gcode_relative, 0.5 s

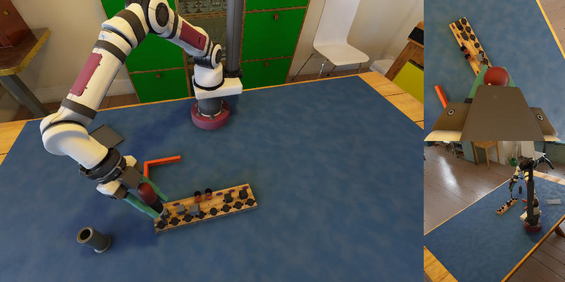R 451 -201 164, 24 42 -88, 87 -50 0, 30. Camera 654 -95 614, -63 9 -77, 18 98 -3

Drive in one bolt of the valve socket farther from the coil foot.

G91 G1 X0.5 Y1.6 Z1.0 A0.0 B0.0 C0.0 S0.1
